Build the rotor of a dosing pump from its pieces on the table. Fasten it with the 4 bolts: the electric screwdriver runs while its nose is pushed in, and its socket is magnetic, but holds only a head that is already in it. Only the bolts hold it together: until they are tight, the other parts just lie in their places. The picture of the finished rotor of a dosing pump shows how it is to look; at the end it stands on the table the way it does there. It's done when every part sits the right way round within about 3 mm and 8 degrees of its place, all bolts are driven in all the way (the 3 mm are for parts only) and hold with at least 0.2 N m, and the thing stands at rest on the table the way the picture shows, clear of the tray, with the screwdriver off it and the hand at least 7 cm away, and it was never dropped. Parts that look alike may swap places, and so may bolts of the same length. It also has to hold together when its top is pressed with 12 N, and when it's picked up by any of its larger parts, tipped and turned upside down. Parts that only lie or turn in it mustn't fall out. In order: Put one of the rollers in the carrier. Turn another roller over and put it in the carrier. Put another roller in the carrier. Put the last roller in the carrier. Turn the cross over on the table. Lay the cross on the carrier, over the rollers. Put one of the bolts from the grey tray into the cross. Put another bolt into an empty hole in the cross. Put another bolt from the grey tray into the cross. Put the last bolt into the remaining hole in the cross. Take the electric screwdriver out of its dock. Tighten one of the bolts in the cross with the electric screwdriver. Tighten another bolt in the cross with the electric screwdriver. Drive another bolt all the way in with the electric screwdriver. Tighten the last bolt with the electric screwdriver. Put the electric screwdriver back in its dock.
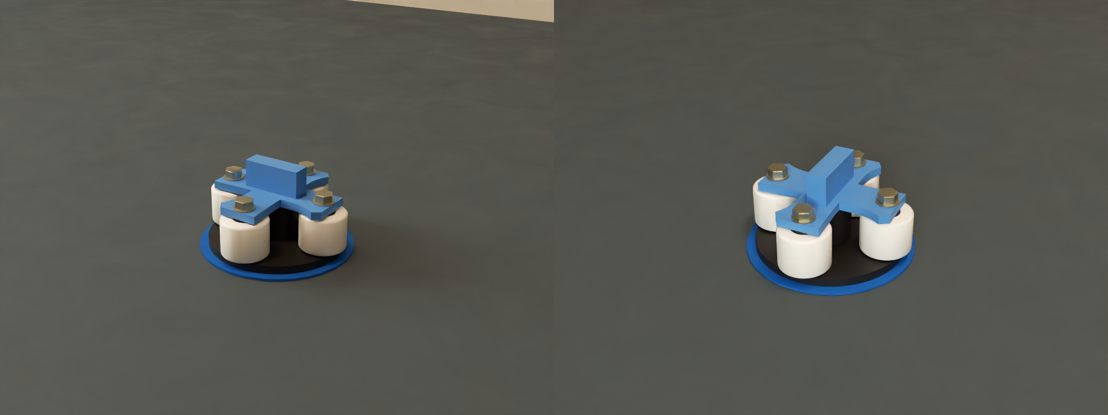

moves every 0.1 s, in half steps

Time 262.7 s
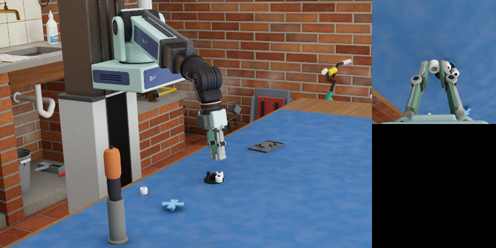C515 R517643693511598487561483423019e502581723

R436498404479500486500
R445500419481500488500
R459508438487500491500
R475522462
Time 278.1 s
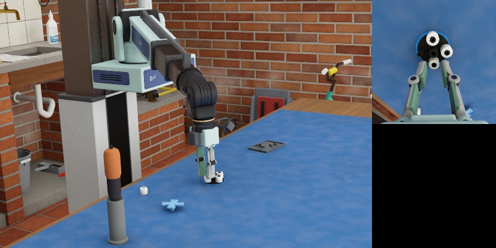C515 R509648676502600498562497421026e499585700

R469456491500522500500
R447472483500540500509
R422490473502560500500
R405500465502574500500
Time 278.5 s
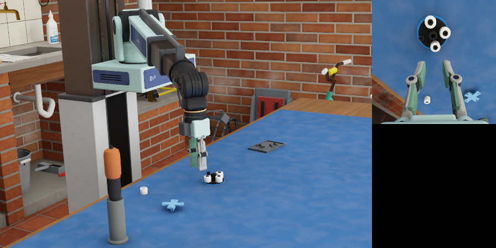C515 R502642673502600498545497411037e493580698

R393504462502582502500
R389502464502586502500
R389502466502588502500
R389500466502590500500
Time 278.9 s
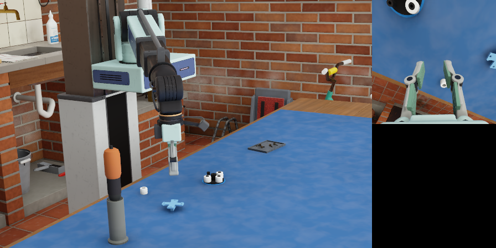C515 R483643666500600499498499400035e479581692

R396502469502584500500
R408504472502572502500
R432514478500554502500
R455526484500536502500
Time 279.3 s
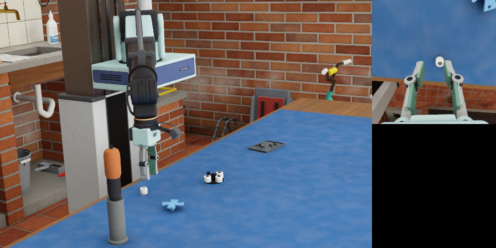C515 R467643661500600500455500410035e465582686

R475528492500520500500
R490520497
hold
R500502500
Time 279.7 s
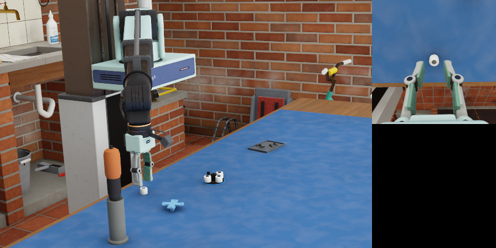C515 R464647660500600500448500415035e463585685

hold
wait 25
R498504500
R496516502
R496528502
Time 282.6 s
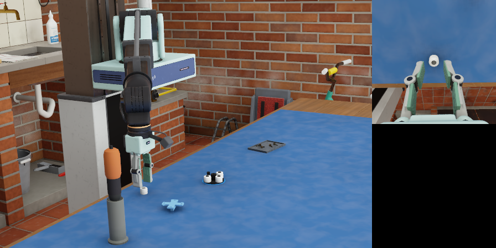C515 R463649660500600500448500415035e463585685

R496536504
R498534502
R500522502
hold
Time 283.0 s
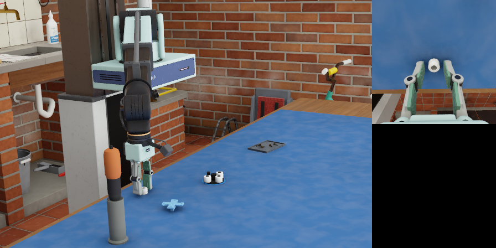C515 R463654660500600500448500415035e462590685

hold
R500500500500500500473
hold
hold
hold
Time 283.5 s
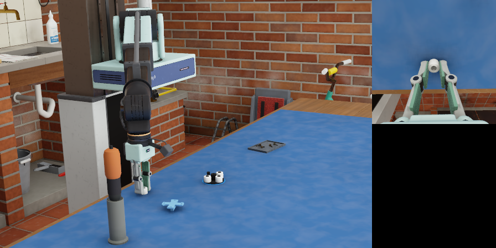C515 R463654660500600500448500415019e462590685

hold
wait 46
R502484500
R504460500
R519442508502504498500
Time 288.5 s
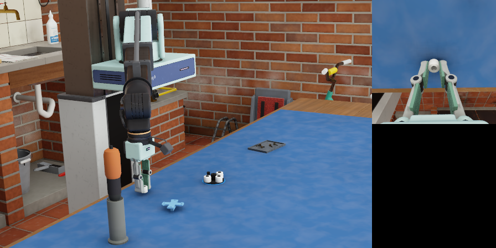C515 R463651660500600500448500415019e463588685

R539442518504508496500
R569456532509514493500
R596474545511520489500
R613488556515524487500
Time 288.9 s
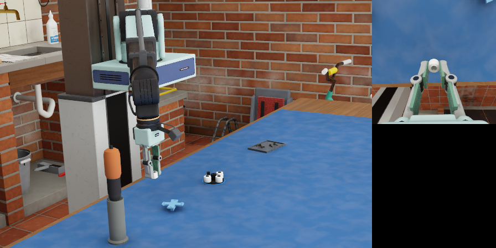C515 R473643665503600503442504419019e469581688

R621494561515528485500
R625498564517528486500
R627500562518528484500
R615502557515526485500
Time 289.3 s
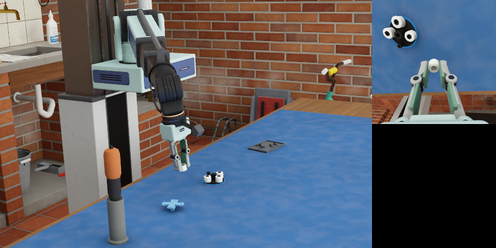C515 R494643676512599511431516430019e482581694

R598502547513522487500
R569512532509516491500
R542526520
R521528510502504496500
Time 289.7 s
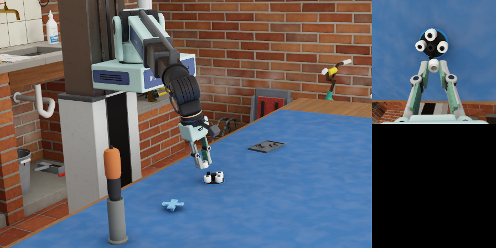C515 R507644683519597516425525439019e490584698

hold
hold
R500502500
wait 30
R500500500502500498500
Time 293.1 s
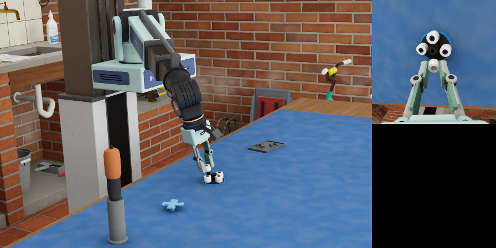C515 R508647683520597516425525439019e490586698

R500504500505502492500
R498508502509502489500
R498512502509500489500
R500510502
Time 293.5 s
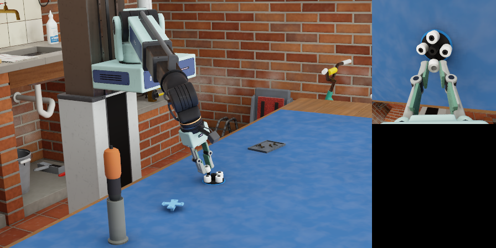C515 R508648684524595520426531441019e488588696

R504508502500500498500
R506504503498500504500
R506502505491500511500
R506502505486500517500
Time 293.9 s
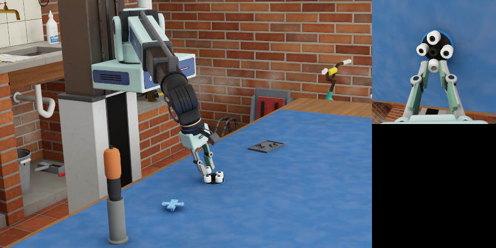C515 R508649684523595519426530440019e489588697

R506500505482500522500
R506500505482500524500
R506500505482500524500
R504502504484500523500
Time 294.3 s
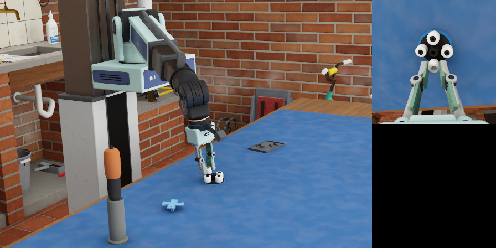C515 R509649685510599508423513438019e496586703

R502504504484500521500
R502504502486500517500
R500504502491500511500
hold
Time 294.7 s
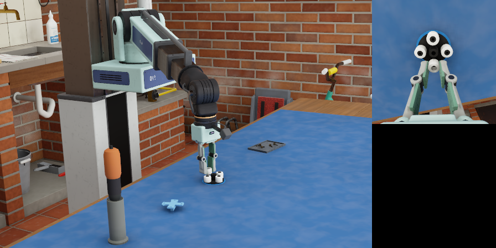C515 R510649685499600499422499437019e501586708

hold
R500500500
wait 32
R500504500500500502500
R500510500
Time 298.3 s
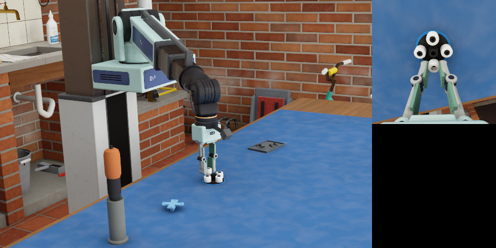C515 R510650685498600499422498438019e501586708

R500516500
R500518500500500500515
R500514500500500500507
R500510500
